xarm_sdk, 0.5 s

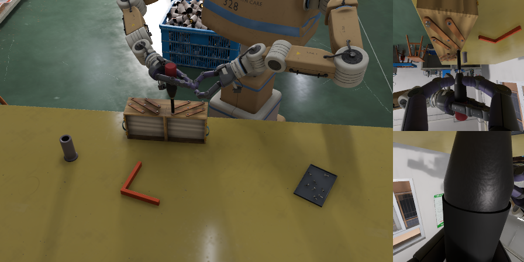R 532 23 1051, 37 93 1, -93 37 2, 0, tips 0 24 143, 0 31 158. L 449 12 980, 56 -66 -50, 77 64 0, 12, tips 0 14 130, 0 -14 131. Base. Camera 1282 576 1781, -60 -39 -70, -56 83 1
right.set_servo_cartesian([532.2, 23.4, 1050.9, 57.2, 88.6, 125.4])
right.set_gripper_position(0)
right.move_thumb(0.0, 24.1, 142.5)
right.move_index(0.0, 30.9, 157.6)
left.set_servo_cartesian([448.8, 12.3, 980.3, 179.7, 60.0, 129.7])
left.set_gripper_position(78)
left.move_thumb(0.0, 14.2, 130.1)
left.move_index(0.0, -14.0, 130.7)
base.move(0.0, 0.0, 0.0)

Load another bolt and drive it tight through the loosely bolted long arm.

right.set_servo_cartesian([533.3, 24.7, 1038.5, 112.7, 86.4, 180.9])
right.move_thumb(6.0, 61.1, 103.5)
right.move_index(-6.0, -31.1, 135.6)
left.set_servo_cartesian([448.9, 12.4, 980.3, 179.7, 59.9, 129.7])
left.set_gripper_position(79)
left.move_thumb(0.0, 13.9, 130.1)
left.move_index(0.0, -13.5, 130.5)
base.move(0.0, 0.1, 0.0)
